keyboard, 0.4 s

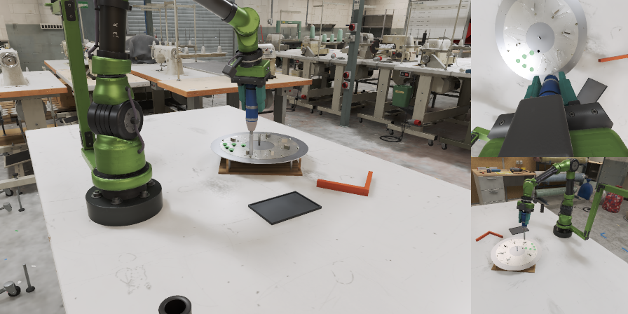R 51 199 932, 12 96 25, 91 0 -42, 37. Camera 401, 0 35 94, 100 -1 0

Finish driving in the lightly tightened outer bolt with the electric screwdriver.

> f5 x37
